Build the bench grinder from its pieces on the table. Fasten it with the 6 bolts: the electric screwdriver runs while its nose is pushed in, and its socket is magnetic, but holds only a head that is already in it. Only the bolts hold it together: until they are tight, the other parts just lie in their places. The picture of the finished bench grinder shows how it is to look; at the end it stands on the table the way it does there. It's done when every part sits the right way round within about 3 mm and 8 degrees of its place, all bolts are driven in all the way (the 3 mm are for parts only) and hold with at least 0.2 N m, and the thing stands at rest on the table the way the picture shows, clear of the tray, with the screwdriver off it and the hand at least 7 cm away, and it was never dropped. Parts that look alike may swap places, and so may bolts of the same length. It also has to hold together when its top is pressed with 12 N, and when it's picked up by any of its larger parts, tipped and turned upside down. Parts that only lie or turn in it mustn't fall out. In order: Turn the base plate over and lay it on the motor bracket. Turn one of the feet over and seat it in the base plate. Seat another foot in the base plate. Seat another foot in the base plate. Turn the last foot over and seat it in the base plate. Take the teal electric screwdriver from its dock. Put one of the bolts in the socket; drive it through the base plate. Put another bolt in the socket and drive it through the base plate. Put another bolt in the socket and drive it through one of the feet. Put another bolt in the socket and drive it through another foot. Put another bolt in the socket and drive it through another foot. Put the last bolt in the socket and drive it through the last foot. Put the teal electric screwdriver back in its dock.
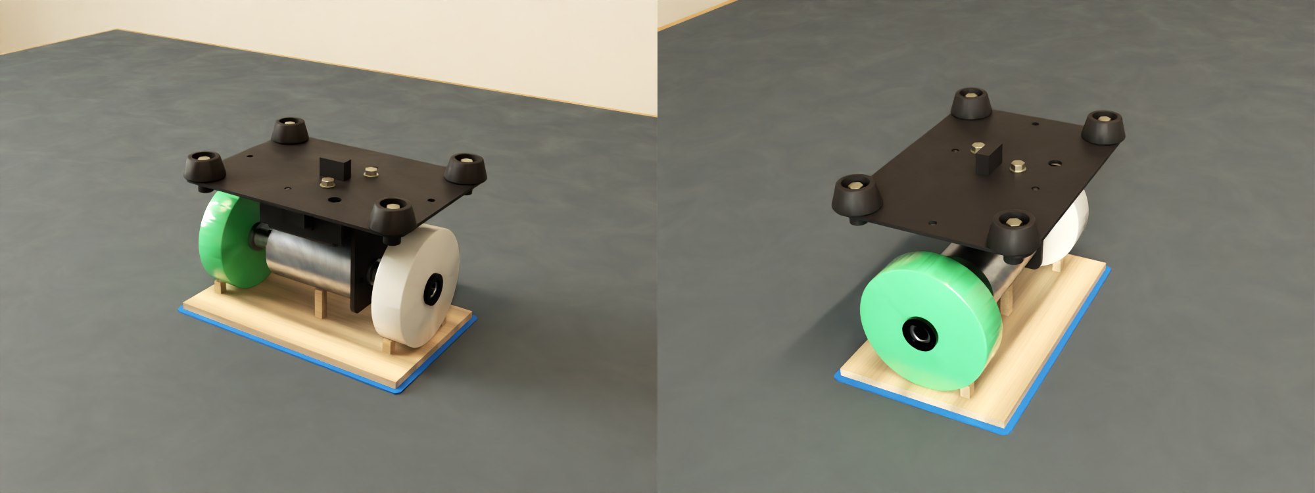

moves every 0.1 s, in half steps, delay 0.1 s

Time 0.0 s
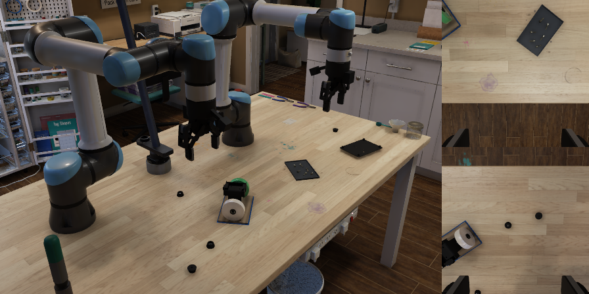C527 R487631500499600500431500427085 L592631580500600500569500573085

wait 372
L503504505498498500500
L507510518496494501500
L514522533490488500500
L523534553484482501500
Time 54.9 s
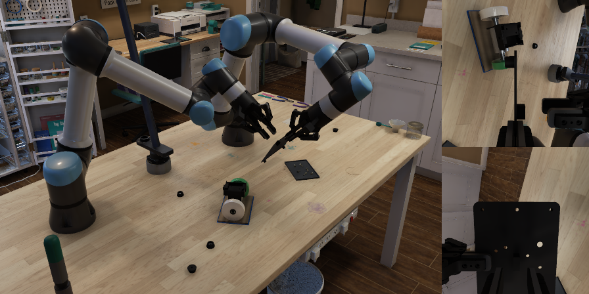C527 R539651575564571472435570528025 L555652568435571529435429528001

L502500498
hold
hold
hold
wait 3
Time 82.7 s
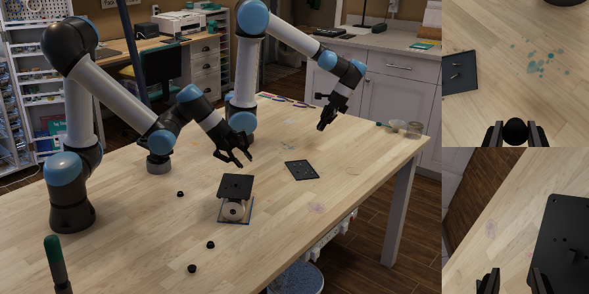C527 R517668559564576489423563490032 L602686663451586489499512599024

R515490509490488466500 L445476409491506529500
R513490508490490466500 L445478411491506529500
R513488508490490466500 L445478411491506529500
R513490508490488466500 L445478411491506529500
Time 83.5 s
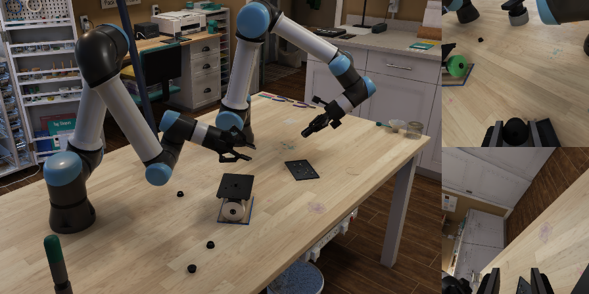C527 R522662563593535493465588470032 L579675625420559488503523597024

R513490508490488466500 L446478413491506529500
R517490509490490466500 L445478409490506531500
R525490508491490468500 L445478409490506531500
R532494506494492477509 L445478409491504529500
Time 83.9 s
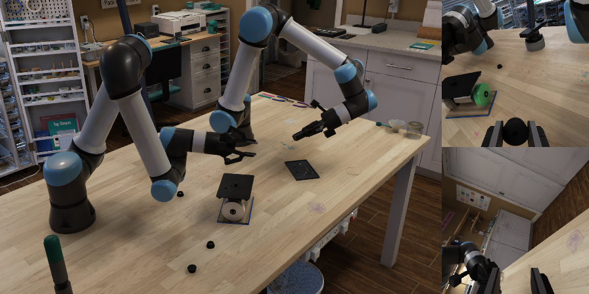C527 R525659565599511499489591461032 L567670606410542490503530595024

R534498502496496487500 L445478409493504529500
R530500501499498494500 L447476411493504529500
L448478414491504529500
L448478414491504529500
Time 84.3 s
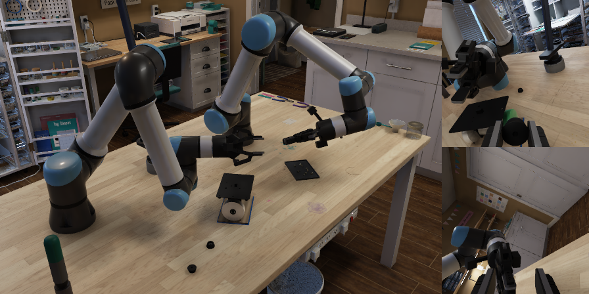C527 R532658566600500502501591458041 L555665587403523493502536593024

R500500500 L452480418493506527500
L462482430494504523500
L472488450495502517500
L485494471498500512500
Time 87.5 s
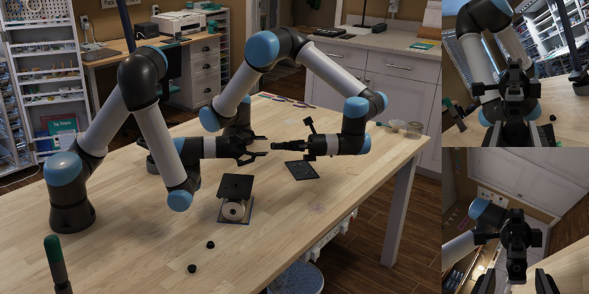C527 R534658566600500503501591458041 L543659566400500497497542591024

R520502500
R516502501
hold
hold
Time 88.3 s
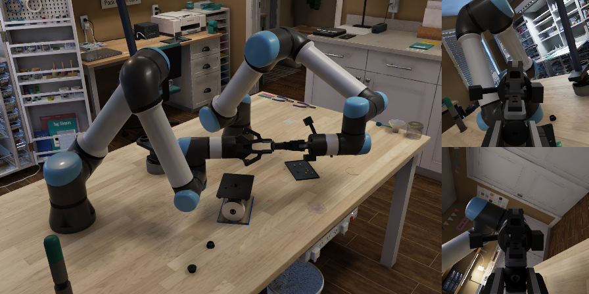C527 R538659566600500503501591458023 L543659566400500497497542591024

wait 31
L500500500500500500515
hold
hold
hold
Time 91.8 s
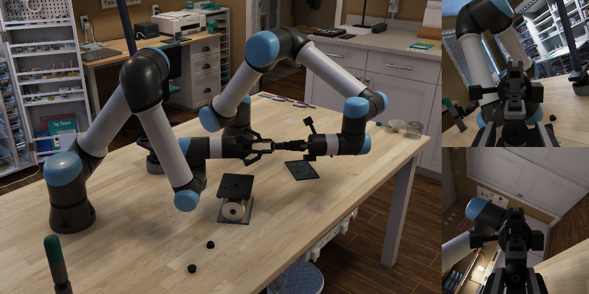C527 R538659566600500503501591458023 L543659566400500497497542591039

hold
R490500500
R474500497500500502500
R467504492500500512500 L512500500
R466510486500500522500 L526500501
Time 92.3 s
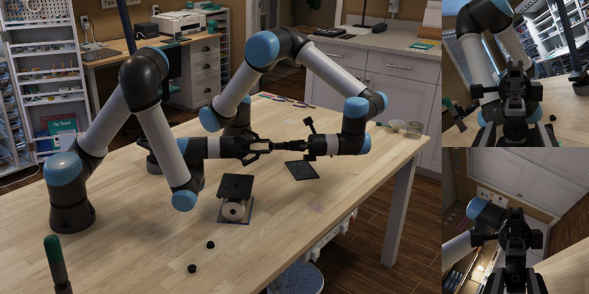C527 R536659566600500503501591458023 L543659566400500497497542591039

R469512482499500530500 L522502512499500492500
R469512480498500536500 L501506529500500480500
R469514480499500538500 L470506541501500472500
R469516478499500540500 L442510551502500466500
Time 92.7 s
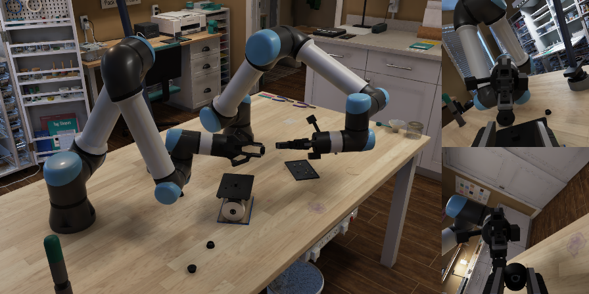C527 R529661562598520503483589457023 L547660569400507497500542591039

R469514478499500540500 L428512550501500462500
R469512478499500538500 L427512548501500460500
R469514480499500538500 L425514544501500460500
R469514478499502540500 L424518539501500460500
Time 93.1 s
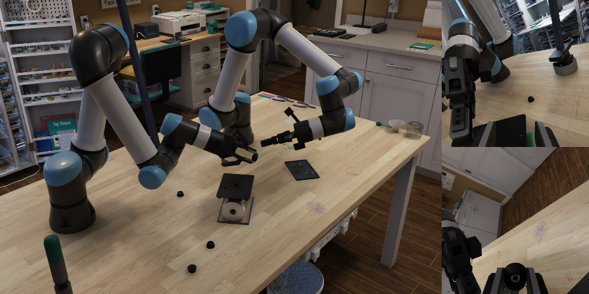C527 R522665558589546503460581457023 L533662579405531497510540591039

R469514478499502540500 L425522533501500460500
R469512480499500538500 L426524528499500459500
R469512480499500538500 L425524521499500459500
R469512478499500538500 L428526518501500460500
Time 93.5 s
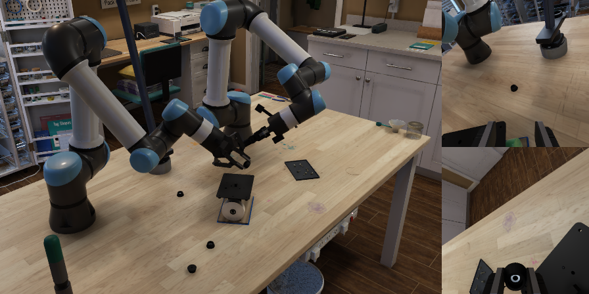C527 R516668553573568502439567456023 L516667587417556498521535591039

R469512478497500538500 L429530514501500462500
R469514478497500538500 L425534509499500461500
R469514480499502538500 L424538505499498461500
R469512480499502538500 L423542499499498461500
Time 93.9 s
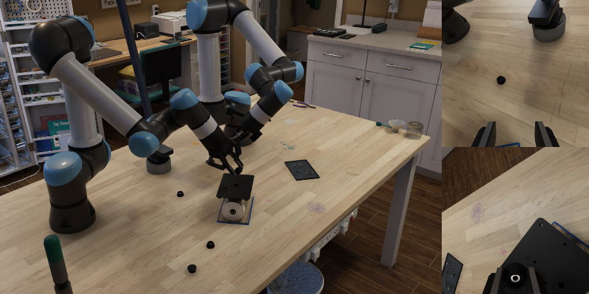C527 R509671549552585502424547455023 L500674590436577499530527591039

R469510480499500538500 L426544493501500462500
R467510478499500538500 L425548489501500462500
R467512478499500538500 L424550482499500461500
R471512479497500538500 L425550479498498463500
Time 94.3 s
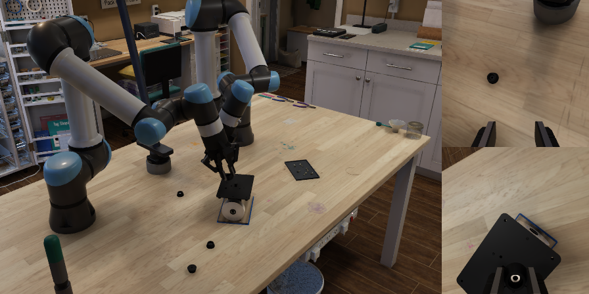C527 R502673544526596501414524456023 L484683588460592500536516592039

R475524481498500534500 L421554474498498463500
R478542488499500526500 L422556470498500463500
R487548494499500516500 L432560472499502469500
R494540497 L443562476500500476500
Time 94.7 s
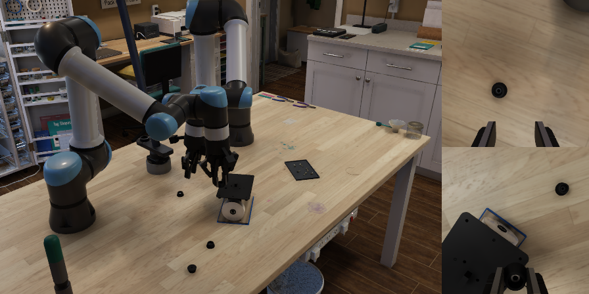C527 R496678540503600500411502455023 L467695583487599500539505592039

R500522500 L466554486499500484500
R500508500 L487542494
L498526498
R500500500
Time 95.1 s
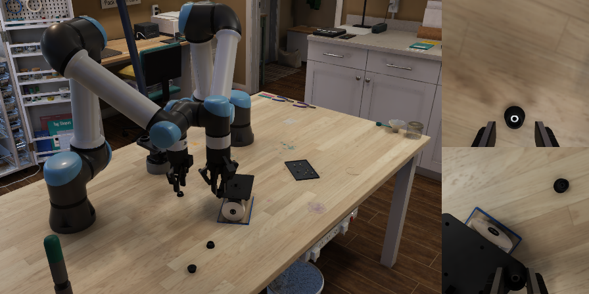C527 R496684540500600499411500455023 L459706579500600500539500592039

hold
L500500500
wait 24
L500502500
R500504500 L500506500
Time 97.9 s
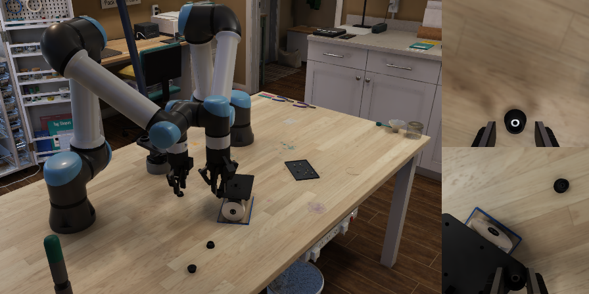C527 R496684540500600499410500455023 L459707579500600500540500592040

R502508500 L500510500
R502508500 L500512500
R500504500 L500512500
R500502498 L500510500
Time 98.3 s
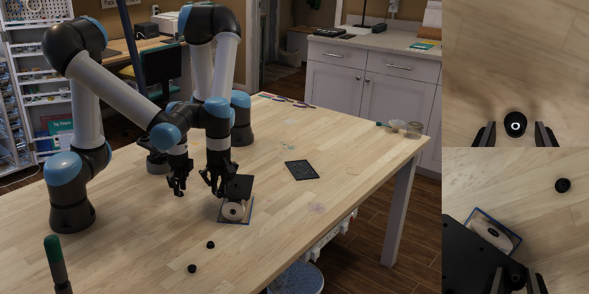C527 R496685540500600500410500455023 L459709579500600500540500592039

hold
L500502500
L500502500500500500460
hold
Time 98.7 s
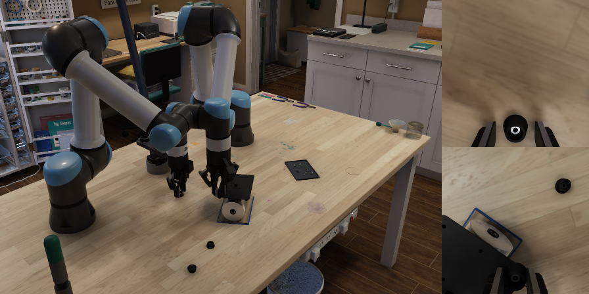C527 R496686540500600500410500455023 L459710579500600500540500592040

hold
L498502500
hold
L500500500
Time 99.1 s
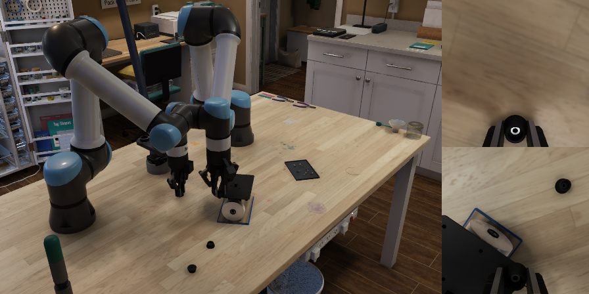C527 R496685540500600499410500455023 L459711579500600500540500592022

hold
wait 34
R500500500500500500515
R500500500500500500505
hold
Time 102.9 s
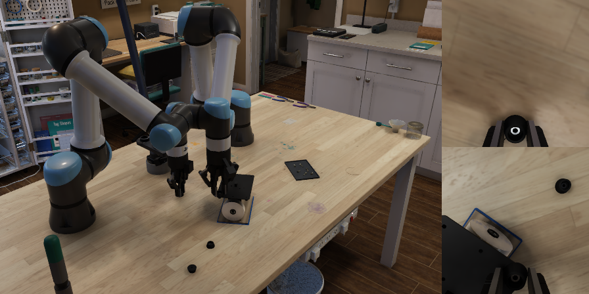C527 R496685540500600499410500455038 L459711579500600500540500592022

hold
R500500500500500500512
hold
hold
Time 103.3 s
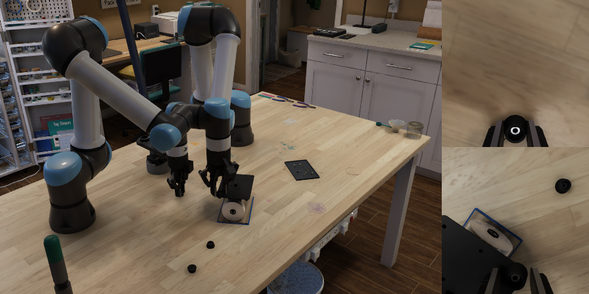C527 R496685540500600499410500455041 L459711579500600500540500592022

hold
R500498500 L500496500
R500486500 L500482500
R499474496 L504464499
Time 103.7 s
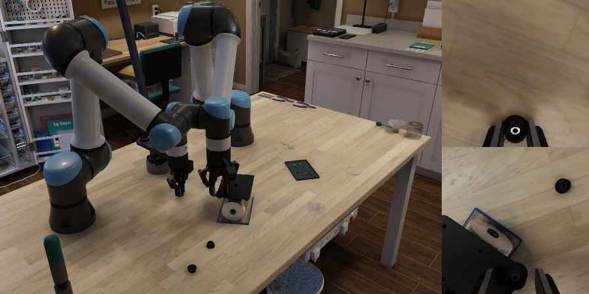C527 R496685540500600500410500455040 L459710579500600500540500592022

R495468481 L519442495
R493480462 L538426493
R488512443 L563430489
R484542430 L586438485
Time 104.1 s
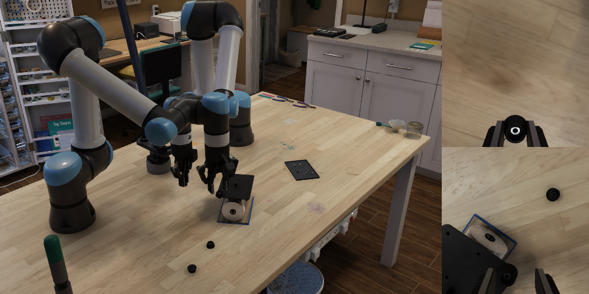C527 R495680534500600500411500455040 L465697578500600499540501592022

R481558425 L594444484
R481558424 L594444484
R481560425 L596446487
R482560432 L594452488
